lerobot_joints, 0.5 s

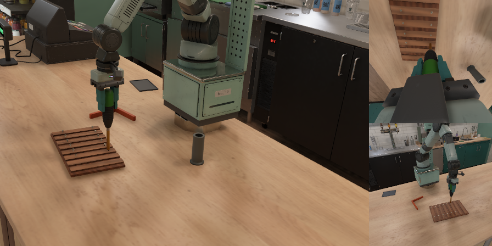R joints -29 36 -19 112 19 34 82, 436 73 183, 0 -1 -100, -100 -9 0, 36. Camera 1018 1282 736, -54 -73 -41, -82 57 6
{"j1.pos": -28.5, "j2.pos": 36.4, "j3.pos": -19.1, "j4.pos": 112.1, "j5.pos": 18.8, "j6.pos": 34.4, "j7.pos": 82.3, "grip.pos": 39}

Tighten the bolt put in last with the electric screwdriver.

{"j1.pos": -28.6, "j2.pos": 36.9, "j3.pos": -19.2, "j4.pos": 111.9, "j5.pos": 18.6, "j6.pos": 34.3, "j7.pos": 82.5, "grip.pos": 28}
